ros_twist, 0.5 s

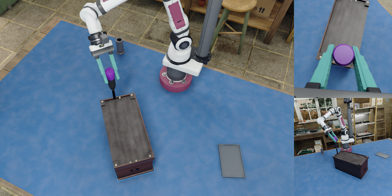R 332 -162 303, 41 48 -78, 76 -64 0, 35. Camera 835 221 1068, -51 -24 -82, -42 91 0

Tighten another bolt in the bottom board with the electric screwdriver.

twist: {linear: {x: 0.000, y: 0.000, z: -0.007}, angular: {x: 0.00, y: 0.00, z: 0.00}}
gripper: {position: 0.025}
